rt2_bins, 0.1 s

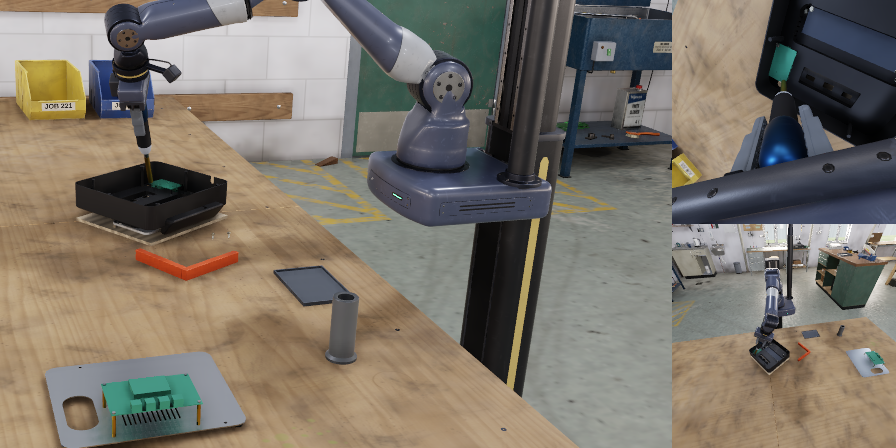R 628 -189 190, -21 -37 -91, 28 86 -42, 35. Base. Camera 1029 1664 664, -39 -86 -33, -92 39 8

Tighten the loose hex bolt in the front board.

0 128 128 130 128 128 128 255 128 128 128
